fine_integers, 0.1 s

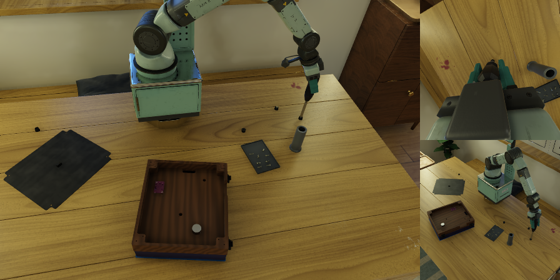R 123 570 179, 6 36 -93, 98 -20 -1, 38. Camera 1063 -76 973, -66 17 -73, 20 98 5
12294,56987,17881,-22249,-18077,-4141,3809

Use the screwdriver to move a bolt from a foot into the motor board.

12295,56989,17903,-22246,-18076,-4149,2813
